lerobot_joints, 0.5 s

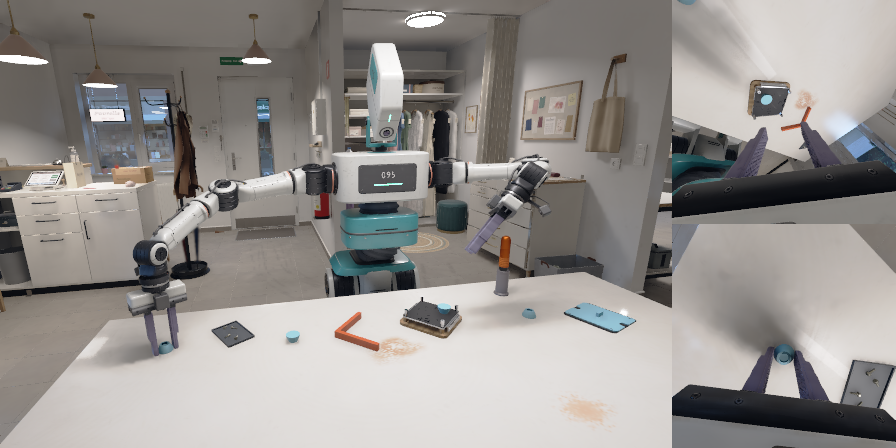R joints 78 75 -103 48 105 -69 -60, 387 -689 12, 1 0 -100, -51 86 0, 37. L joints 97 67 -93 111 -56 65 -82, 420 158 225, 1 -64 -76, 87 -38 33, 62. Torso joints 332. Base. Camera 1289 -387 535, -96 17 -24, 18 98 -2
{"right_j1.pos": 77.7, "right_j2.pos": 74.6, "right_j3.pos": -103.2, "right_j4.pos": 47.6, "right_j5.pos": 105.3, "right_j6.pos": -69.4, "right_j7.pos": -59.9, "right_grip.pos": 29, "left_j1.pos": 96.7, "left_j2.pos": 66.8, "left_j3.pos": -93.1, "left_j4.pos": 110.9, "left_j5.pos": -56.0, "left_j6.pos": 64.7, "left_j7.pos": -82.2, "left_grip.pos": 48, "t1.pos": 332.3, "forward.pos": 0.0, "left.pos": 0.0, "turn_left.pos": 0.0}

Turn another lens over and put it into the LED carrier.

{"right_j1.pos": 79.6, "right_j2.pos": 75.5, "right_j3.pos": -102.5, "right_j4.pos": 48.8, "right_j5.pos": 103.7, "right_j6.pos": -71.8, "right_j7.pos": -59.1, "right_grip.pos": 24, "left_j1.pos": 95.3, "left_j2.pos": 67.9, "left_j3.pos": -91.8, "left_j4.pos": 109.5, "left_j5.pos": -51.5, "left_j6.pos": 64.1, "left_j7.pos": -83.7, "left_grip.pos": 48, "t1.pos": 332.3, "forward.pos": -0.1, "left.pos": 0.0, "turn_left.pos": 0.0}
